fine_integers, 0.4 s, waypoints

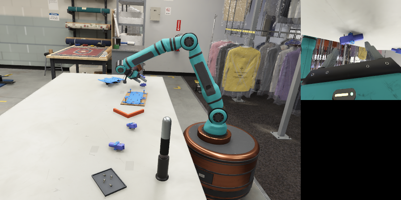R 621 -295 50, -79 -23 -57, 46 -83 -31, 82. Base. Camera 831 1477 534, -15 -93 -34, -99 14 5
62084,-29461,5015,-25893,-8888,14403,8216,0,0,0

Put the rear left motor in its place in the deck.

62076,-29433,3110,-25919,-8921,14284,8216,0,0,0
